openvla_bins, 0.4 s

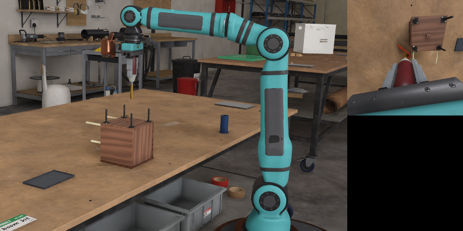R -167 -170 1833, -4 98 22, -33 19 -92, 34. Base. Camera 555, 3 -98 -21

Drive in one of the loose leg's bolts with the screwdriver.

107 150 109 127 123 126 0 128 128 128
